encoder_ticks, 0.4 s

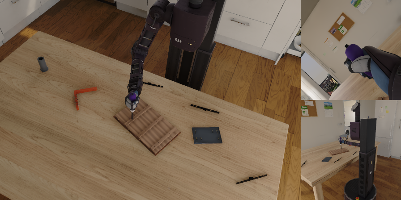R joints 0 20 -20 105 42 6 64, 507 -67 195, 52 84 14, 83 -53 17, 0, tips 30 52 87, 16 29 65, 5 27 63, -7 23 59, -18 24 55. Torso joints 683. Base. Camera 1189 255 1208, -58 -22 -79, -42 90 6
2043,2277,1820,3240,2521,2118,2776,0,30,52,87,16,29,65,5,27,63,-7,23,59,-18,24,55,683,0,0,2048

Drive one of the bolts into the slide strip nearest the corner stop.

2047,2282,1810,3226,2520,2130,2778,0,28,62,81,17,38,43,5,37,46,-8,35,42,-18,35,40,683,0,0,2048
